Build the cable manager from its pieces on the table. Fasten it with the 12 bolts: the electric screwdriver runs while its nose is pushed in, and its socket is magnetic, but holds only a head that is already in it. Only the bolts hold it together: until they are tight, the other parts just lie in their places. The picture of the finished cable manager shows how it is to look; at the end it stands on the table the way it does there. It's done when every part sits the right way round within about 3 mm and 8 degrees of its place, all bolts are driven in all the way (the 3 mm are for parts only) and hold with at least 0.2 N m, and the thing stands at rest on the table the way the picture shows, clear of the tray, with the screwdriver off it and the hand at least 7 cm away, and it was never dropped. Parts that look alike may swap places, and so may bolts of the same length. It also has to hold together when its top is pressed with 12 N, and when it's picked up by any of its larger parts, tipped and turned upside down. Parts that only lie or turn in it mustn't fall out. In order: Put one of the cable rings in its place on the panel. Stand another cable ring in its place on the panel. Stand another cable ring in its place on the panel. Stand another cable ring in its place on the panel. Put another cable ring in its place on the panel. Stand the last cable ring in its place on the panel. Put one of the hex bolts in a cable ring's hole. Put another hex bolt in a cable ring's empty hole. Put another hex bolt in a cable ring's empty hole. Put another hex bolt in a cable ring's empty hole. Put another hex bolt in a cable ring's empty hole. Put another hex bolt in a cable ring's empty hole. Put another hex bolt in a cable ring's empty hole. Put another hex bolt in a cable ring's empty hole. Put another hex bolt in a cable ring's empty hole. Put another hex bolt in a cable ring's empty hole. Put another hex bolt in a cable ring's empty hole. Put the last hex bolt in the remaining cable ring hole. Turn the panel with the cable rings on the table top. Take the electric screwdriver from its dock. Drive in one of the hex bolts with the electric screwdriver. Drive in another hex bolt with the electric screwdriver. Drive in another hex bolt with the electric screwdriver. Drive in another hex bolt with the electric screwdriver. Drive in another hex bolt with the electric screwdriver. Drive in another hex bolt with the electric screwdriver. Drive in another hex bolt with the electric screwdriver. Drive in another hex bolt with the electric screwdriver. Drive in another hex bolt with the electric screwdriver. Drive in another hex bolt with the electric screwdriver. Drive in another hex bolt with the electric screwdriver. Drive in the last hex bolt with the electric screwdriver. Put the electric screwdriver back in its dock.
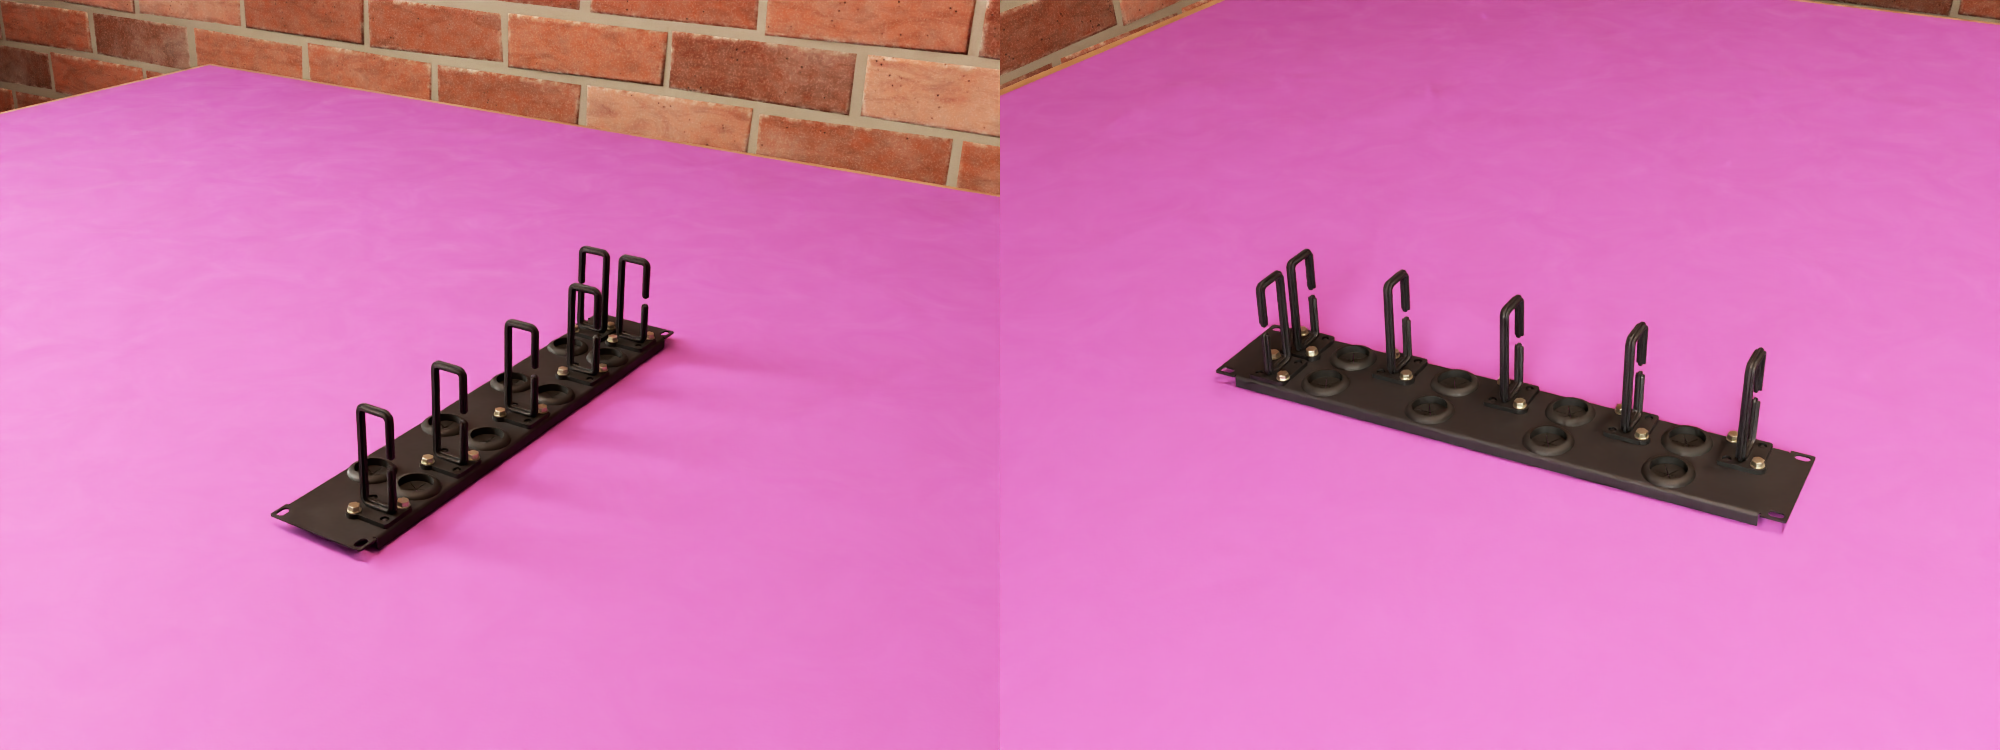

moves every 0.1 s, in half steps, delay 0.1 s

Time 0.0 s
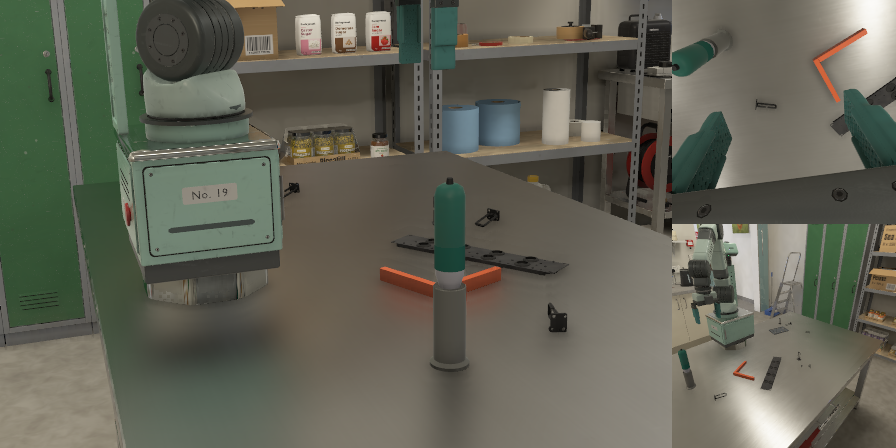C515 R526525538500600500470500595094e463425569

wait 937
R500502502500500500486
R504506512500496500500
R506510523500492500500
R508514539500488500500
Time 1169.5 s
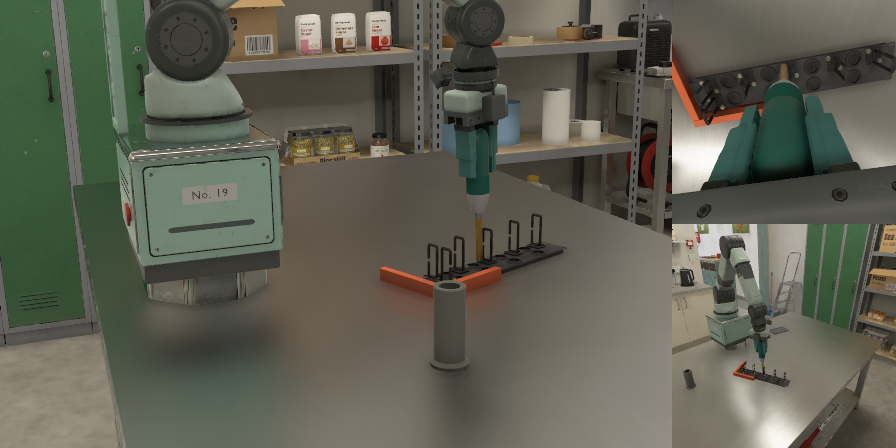C515 R552572594504600504576495564036e506445581

R496508501
hold
R498508500
R500508502
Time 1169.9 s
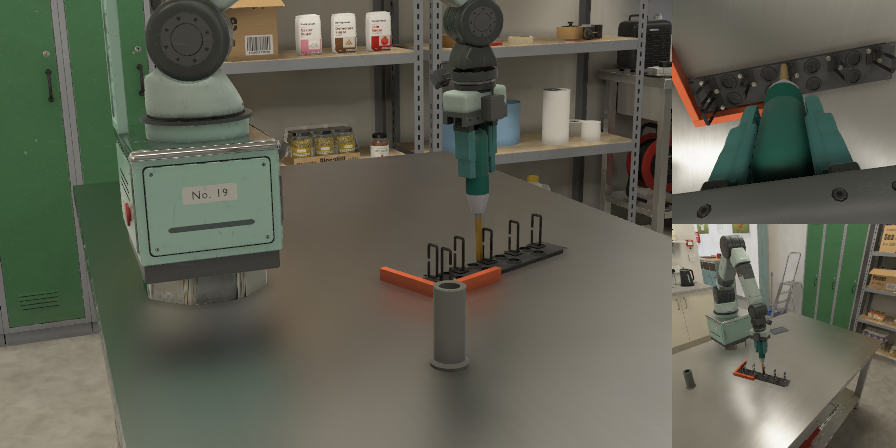C515 R552572594504600503576495564036e506445581

hold
R498508500
R496508501
hold
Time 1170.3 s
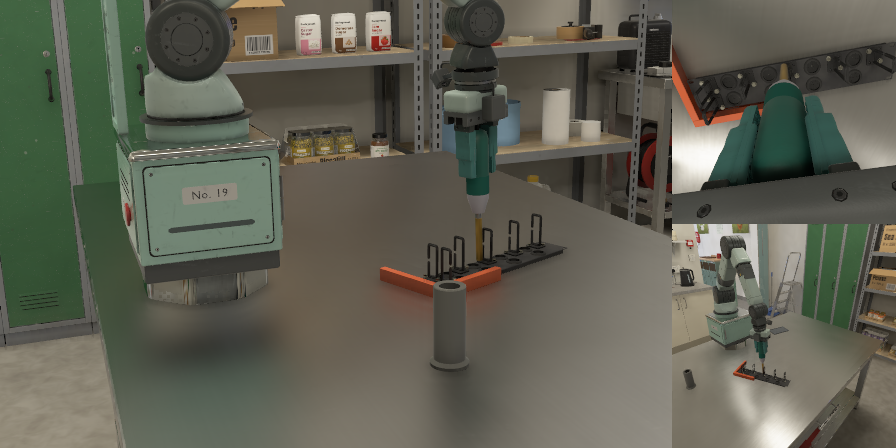C515 R552572594504600503576495564036e506445581

hold
hold
hold
hold
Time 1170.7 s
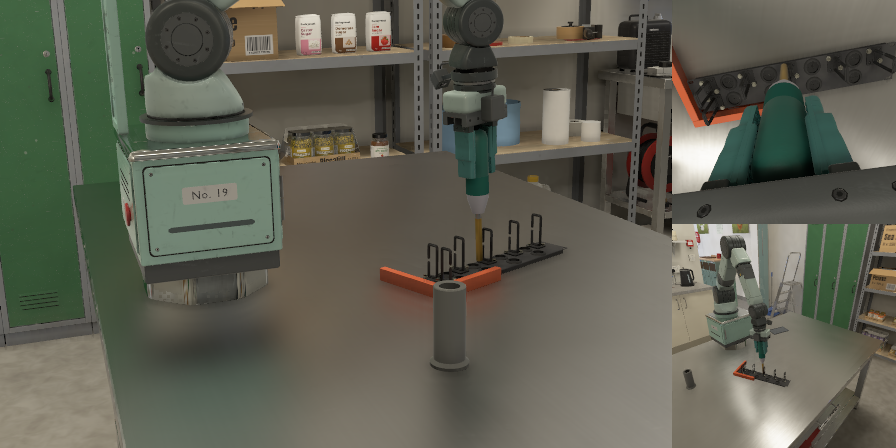C515 R552572594504600503576495564036e506445582

hold
hold
R496508501
hold
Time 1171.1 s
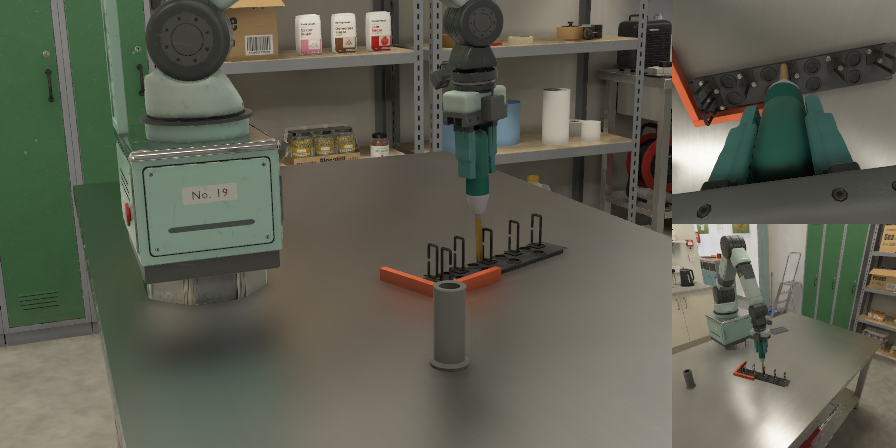C515 R552573594504600503576495565036e506446582

hold
hold
hold
hold
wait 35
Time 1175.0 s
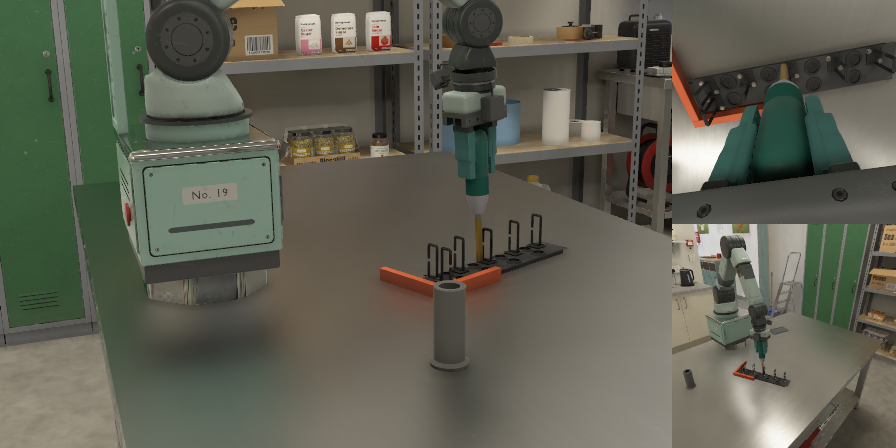C515 R552573594504600503576495564036e506445582

hold
hold
hold
hold
